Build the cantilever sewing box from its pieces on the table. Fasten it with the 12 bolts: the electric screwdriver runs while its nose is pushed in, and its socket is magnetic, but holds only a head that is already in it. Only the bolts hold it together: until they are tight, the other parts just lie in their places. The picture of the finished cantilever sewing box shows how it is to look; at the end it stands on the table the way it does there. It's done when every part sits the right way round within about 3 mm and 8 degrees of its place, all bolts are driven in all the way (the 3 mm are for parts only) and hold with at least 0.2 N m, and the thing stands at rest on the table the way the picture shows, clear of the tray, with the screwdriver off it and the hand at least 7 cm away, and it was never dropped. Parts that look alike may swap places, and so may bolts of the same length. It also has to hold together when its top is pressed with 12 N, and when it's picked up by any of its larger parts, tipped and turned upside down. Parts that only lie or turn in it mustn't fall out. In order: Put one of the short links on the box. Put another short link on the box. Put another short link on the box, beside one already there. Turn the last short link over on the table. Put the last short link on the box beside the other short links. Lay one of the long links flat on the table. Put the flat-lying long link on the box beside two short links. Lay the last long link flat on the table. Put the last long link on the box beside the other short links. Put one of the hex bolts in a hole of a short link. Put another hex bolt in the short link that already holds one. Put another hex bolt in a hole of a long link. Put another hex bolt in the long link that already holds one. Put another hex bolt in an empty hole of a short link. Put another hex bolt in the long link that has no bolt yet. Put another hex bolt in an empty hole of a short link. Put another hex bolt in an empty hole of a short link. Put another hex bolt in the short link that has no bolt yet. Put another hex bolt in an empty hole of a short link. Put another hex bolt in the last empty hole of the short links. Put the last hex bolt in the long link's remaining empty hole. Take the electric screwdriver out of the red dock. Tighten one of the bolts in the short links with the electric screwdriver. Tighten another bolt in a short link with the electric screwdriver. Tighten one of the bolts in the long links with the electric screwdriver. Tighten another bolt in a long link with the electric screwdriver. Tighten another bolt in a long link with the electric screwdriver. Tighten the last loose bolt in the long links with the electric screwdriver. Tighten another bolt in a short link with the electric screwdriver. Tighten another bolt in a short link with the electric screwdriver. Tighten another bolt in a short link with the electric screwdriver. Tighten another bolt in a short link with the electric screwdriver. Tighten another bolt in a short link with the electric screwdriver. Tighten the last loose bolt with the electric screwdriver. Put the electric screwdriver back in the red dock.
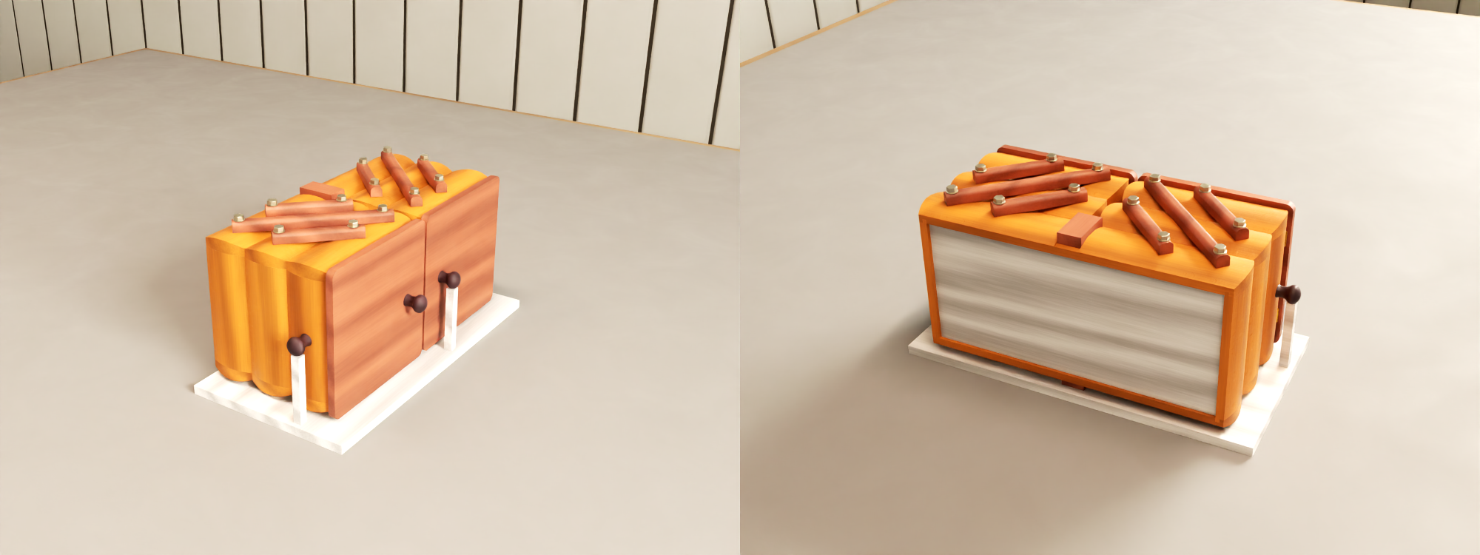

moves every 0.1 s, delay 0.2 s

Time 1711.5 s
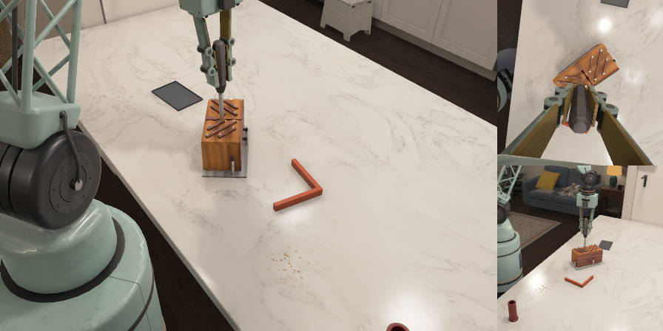C540 R481643505506600496572498569028e450464445

hold
hold
hold
hold
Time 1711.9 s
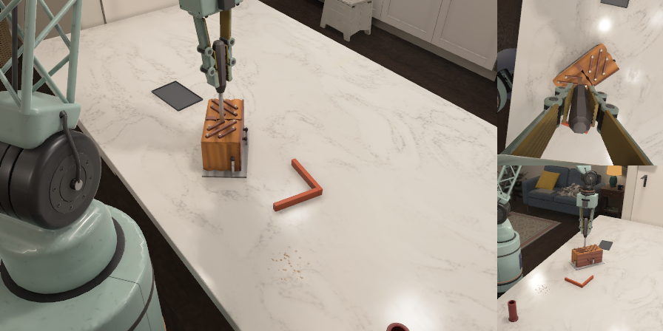C540 R481643505506600496573498569028e450464445

hold
hold
hold
hold
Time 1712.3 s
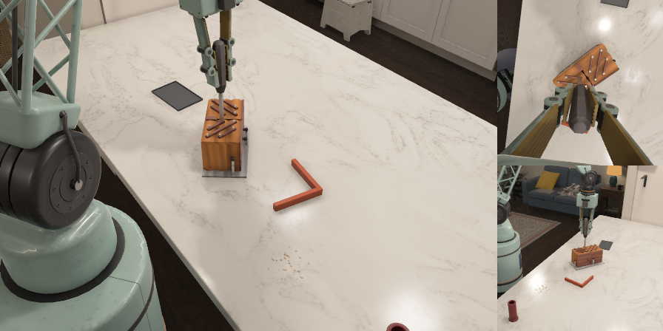C540 R481643505506600496573498569028e450464445

hold
hold
hold
hold
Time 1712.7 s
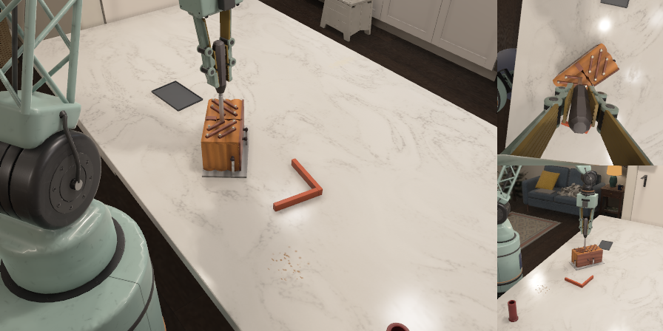C540 R481643505506600496573498569028e451464445

hold
hold
hold
hold
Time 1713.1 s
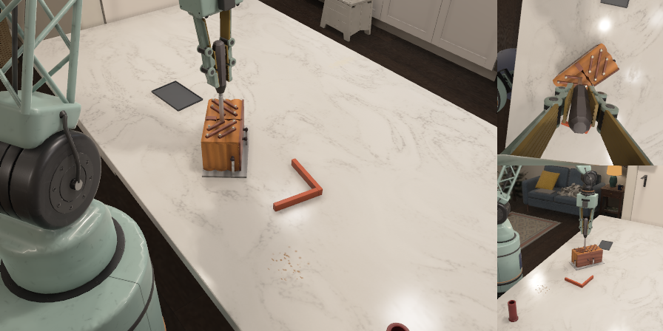C540 R481643505506600496573498569028e451464445

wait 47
R500502500
hold
R500503500
hold
R500503500
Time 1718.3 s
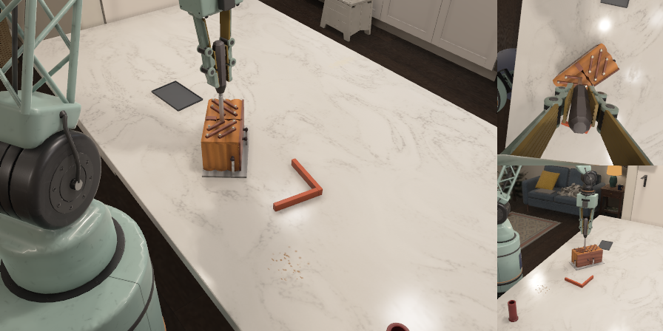C540 R481643505506600496573498569028e451464445

hold
R500503500
hold
hold
